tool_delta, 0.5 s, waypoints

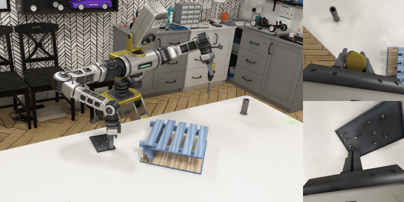R -135 922 1414, 0 100 0, -17 0 99, 3. L 411 659 1863, 38 91 -17, -41 1 -91, 36. Base. Camera 944, 3 42 90, 100 -7 0

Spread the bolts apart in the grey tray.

R501500502500500500503 L500501499500500500490 B500500500
